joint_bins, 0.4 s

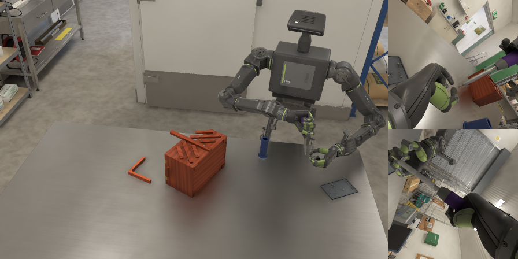R joints 67 19 -61 90 -72 28 59, 550 135 1069, 73 67 -13, -66 74 8, 0, tips 36 63 103, 20 36 70, 5 35 69, -9 32 64, -21 38 54. L joints 5 45 -21 108 102 -19 33, 479 140 884, 15 -99 -9, -98 -16 11, 0, tips 18 -35 106, 18 -59 108, 7 -43 74, -10 -40 66, -21 -39 60. Torso joints 368. Base. Camera 1996 96 2090, -76 -27 -60, -34 94 1

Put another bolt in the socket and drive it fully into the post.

200 137 86 144 61 118 241 0 128 128 128 128 128 128 128 128 128 129 128 128 128 128 128 144 127 147 93 160 60 70 0 128 128 128 128 128 128 128 128 128 128 128 128 128 128 128 128 128 128 128
